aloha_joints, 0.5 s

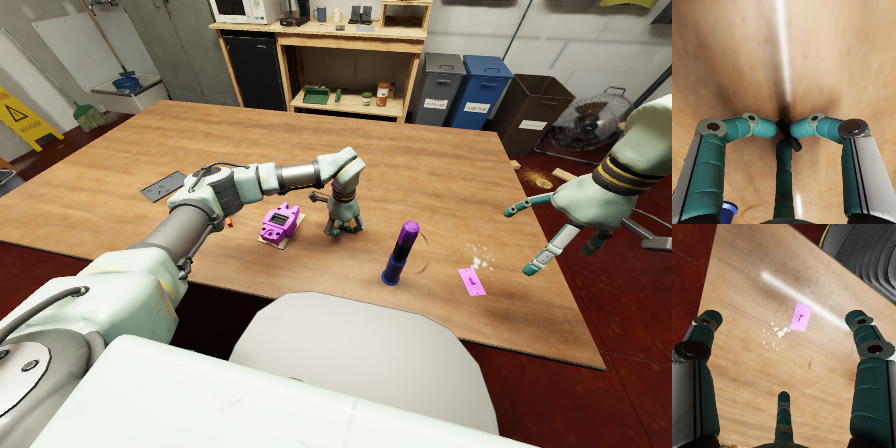R joints 108 62 -99 113 -117 114 104, 433 -327 190, -1 0 -100, 0 100 0, 142, tips 0 -82 147, 71 41 147, -71 41 147. L joints 71 23 -81 90 -144 112 52, 519 89 1, 0 1 -100, 92 40 1, 18, tips 0 16 133, 15 -9 133, -15 -8 133. Torso joints 286. Base. Camera 100 15 556, 61 14 -78, 22 -98 0
[1.240, 0.393, -1.412, 1.563, -2.522, 1.951, 0.915, 0.12, 0.000, 0.016, 0.133, 0.015, -0.009, 0.133, -0.015, -0.008, 0.133, 1.880, 1.074, -1.720, 1.973, -2.045, 1.990, 1.810, 1.00, 0.000, -0.082, 0.147, 0.071, 0.041, 0.147, -0.071, 0.041, 0.147, 0.286, 0.000, 0.000, 0.000]

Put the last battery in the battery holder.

[1.240, 0.393, -1.413, 1.563, -2.522, 1.951, 0.915, 0.06, 0.000, 0.014, 0.131, 0.010, -0.006, 0.130, -0.009, -0.005, 0.130, 1.881, 1.073, -1.722, 1.974, -2.047, 1.992, 1.810, 1.00, 0.000, -0.082, 0.147, 0.071, 0.041, 0.147, -0.071, 0.041, 0.147, 0.286, 0.000, 0.000, 0.000]
